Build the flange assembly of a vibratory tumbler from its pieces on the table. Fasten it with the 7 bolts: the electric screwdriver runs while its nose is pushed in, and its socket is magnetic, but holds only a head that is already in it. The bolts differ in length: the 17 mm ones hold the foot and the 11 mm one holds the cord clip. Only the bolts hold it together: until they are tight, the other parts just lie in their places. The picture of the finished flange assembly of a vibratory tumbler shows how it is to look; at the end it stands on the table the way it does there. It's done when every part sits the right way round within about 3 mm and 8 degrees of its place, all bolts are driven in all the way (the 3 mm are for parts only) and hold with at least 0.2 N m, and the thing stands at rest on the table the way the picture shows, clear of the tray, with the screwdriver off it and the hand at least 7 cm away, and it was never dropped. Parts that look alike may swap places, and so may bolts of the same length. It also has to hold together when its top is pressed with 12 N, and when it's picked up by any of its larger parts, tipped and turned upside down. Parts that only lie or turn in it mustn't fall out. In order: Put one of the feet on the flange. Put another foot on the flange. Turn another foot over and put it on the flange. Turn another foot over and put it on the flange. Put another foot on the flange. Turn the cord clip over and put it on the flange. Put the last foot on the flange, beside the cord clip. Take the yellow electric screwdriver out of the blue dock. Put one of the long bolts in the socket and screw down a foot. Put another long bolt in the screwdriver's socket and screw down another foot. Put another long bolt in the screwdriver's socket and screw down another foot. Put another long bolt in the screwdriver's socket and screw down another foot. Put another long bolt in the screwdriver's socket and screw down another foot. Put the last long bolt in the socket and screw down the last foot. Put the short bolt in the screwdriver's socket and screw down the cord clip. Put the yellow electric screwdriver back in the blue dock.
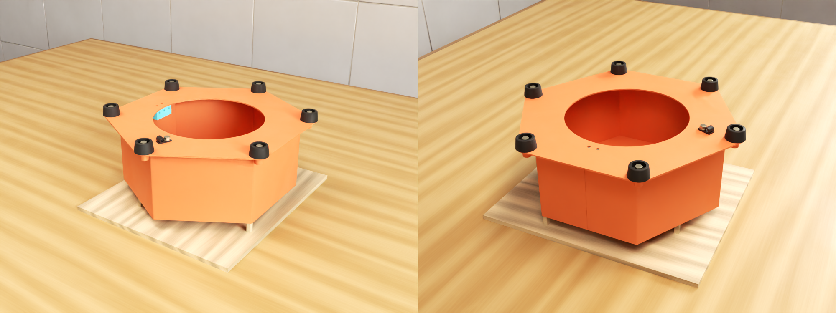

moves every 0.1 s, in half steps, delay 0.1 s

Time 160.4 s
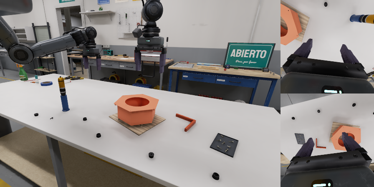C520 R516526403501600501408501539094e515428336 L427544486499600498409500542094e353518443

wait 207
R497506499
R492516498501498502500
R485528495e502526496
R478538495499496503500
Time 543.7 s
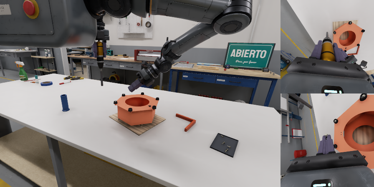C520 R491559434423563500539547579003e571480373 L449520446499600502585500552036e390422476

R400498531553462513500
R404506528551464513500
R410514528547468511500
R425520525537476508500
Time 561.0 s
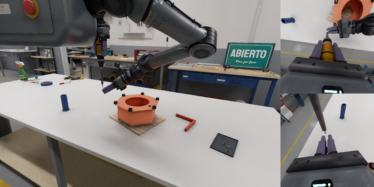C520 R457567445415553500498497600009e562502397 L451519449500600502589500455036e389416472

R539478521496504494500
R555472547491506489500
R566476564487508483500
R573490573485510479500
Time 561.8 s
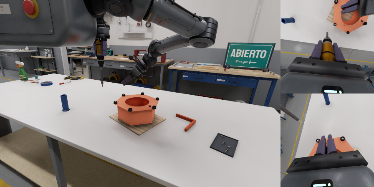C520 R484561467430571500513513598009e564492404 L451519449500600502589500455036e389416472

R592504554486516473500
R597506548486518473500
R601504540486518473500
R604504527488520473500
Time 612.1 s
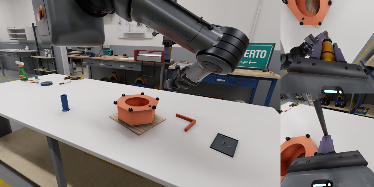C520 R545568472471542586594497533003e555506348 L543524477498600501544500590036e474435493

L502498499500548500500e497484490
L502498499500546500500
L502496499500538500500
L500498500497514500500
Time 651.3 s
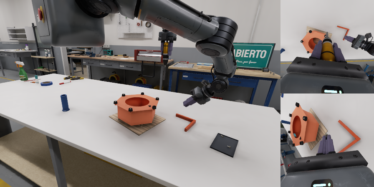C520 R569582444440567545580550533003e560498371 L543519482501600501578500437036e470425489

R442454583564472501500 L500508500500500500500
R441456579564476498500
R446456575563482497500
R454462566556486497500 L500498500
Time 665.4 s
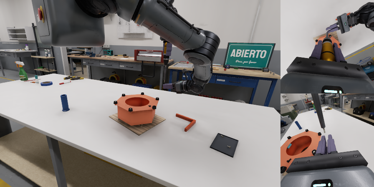C520 R547570476424523562562497578009e555506381 L546519482502600500526500404036e471427490

hold
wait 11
R502498499 L498498501
R511498491497502503500 L485504504500504500500
R523498481491506505500 L467510510500508500500
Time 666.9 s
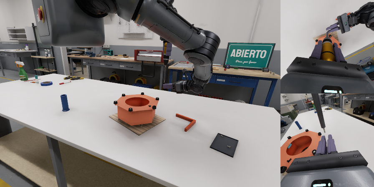C520 R547569476424523561562497578009e555506381 L546519482502600500526500404036e471427490

R534506471472512513500 L443522517500514500500
R538514468453518522500 L424532522500520500500
R541520468444524527500 L413538524500522500500
R541524465441528526500 L412538523498524501500
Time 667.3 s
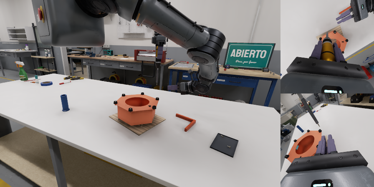C520 R554570469428530563570524568009e557504377 L532525486502600501514500401036e464425500

R541526465441530526500 L413538521498524501500
R541528465442534528500 L417536520500522500500
R541526465444536529500 L431532517500518500500
R540524463447538530500 L445530513500514503500e476514534
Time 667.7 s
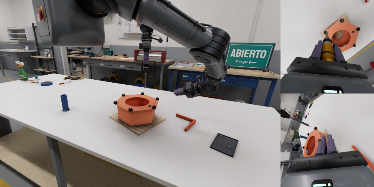C520 R561574462435542564573559535009e558504373 L516533490503600500498500400036e453424512

R541522465448540528500 L470526507500508503500
R543524464448542528500 L488520505e498524520
R544524462450544527500 L497512503500500500500
R541524462452546527500
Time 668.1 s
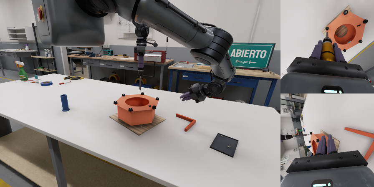C520 R571578454445556562557580479009e558504370 L508540492502600499492500400036e450428518

R540524461455550528500
R541524462457552526500
R541524462458552525500
R542522467460554527500
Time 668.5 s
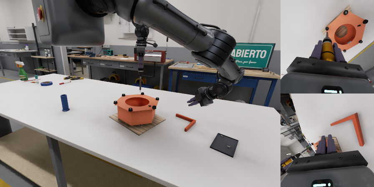C520 R579583447456567561523573436009e557505365 L508540492502600500492500400036e450429519

R542522467461556525500
R544522465464558523500
R544524462467560523500
R543524461468562522500
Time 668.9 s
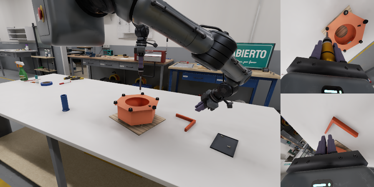C520 R588587441467575557484555418009e556507362 L508540492502600500492500400036e450429519

R543520464471564522500
R541522462473564521500
R541522462476564518500
R543522461477566517500
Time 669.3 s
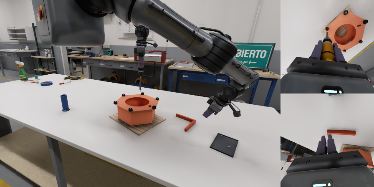C520 R598592433480583552438530428009e555509359 L508540492502600500492500400036e450429519

R544522460480568517500
R544522460483568517500
R540520463486566514500
R535520465486564512500
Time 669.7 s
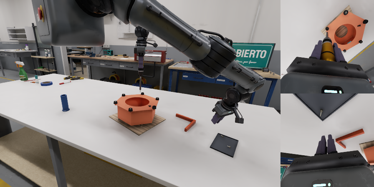C520 R609597423496589545405509472009e554511357 L508540492502600500492500400036e450429519

R529520470489554509500
R526520478494542505500
R515522487497524503500
R505522496498510501500
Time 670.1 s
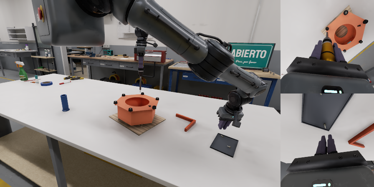C520 R616602417506592538400503508009e552513357 L508540492502600500492500400036e450429519

R500512500
hold
R502500499
hold
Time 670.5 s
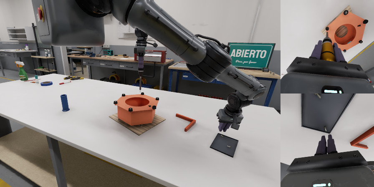C520 R616604417506592538401502510009e552514358 L508540492502600500492500400036e450429519

L500498500
hold
hold
hold
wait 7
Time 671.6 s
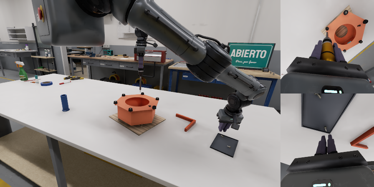C520 R616604417506592538401502510009e552514358 L508540492502600500492500400036e450429519

hold
hold
hold
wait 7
R500506497 L508498501
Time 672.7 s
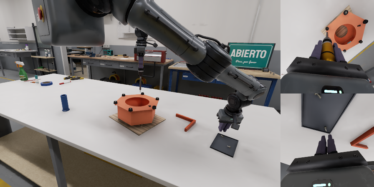C520 R616604417506592538401502510009e552514358 L508540492502600500492500400036e450429519

R498518491500502500500 L521500503
R498520491 L524504503
R499516496 L515506503
R502512499 L507504502
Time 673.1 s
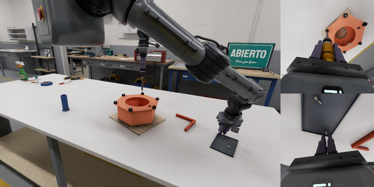C520 R615608415506592538401502511009e551515359 L511541492502600500492500400036e452430518

R500508500
R502506499
R500508500 L500498500
R500508500
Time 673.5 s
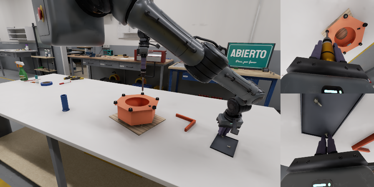C520 R616609415506592538401502511009e551515361 L512542492502600500492500400036e453431517

R498508501
hold
hold
R498502501500500500491
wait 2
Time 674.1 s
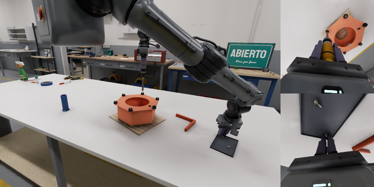C520 R615611415506592538401502511009e551515362 L512542492502600500492500400036e453431517

hold
hold
hold
hold
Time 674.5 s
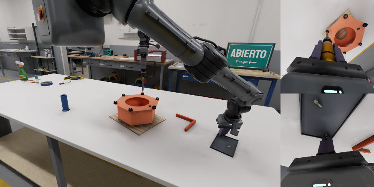C520 R616611415506592538401502511003e551515362 L512542492502600500492500400036e453431517

hold
hold
hold
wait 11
R500492500
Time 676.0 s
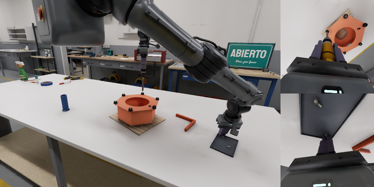C520 R615611415506592538401502511003e551515361 L512542492502600500492500400036e453431517

R500478500 L500500500
R502470499 L500502500
R503472497 L500504500
R500482500 L500504500
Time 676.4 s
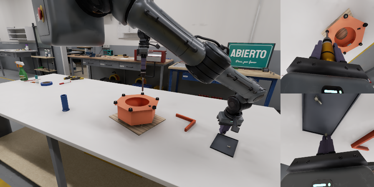C520 R616606415507592538401503511003e551515358 L512542492502600500492500400036e453431517

L500502500
R501500502
hold
hold
